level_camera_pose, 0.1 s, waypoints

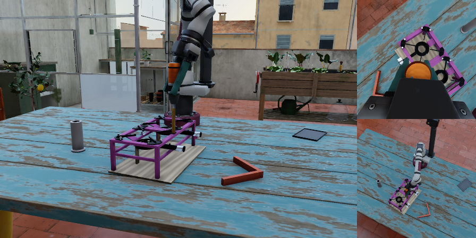R -22 127 872, -38 90 -21, -49 -1 87, 34. Camera 364, 0 24 97, 100 -1 0
R495532468462590479451499587034

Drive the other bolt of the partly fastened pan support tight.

R494530468461590480452499588000
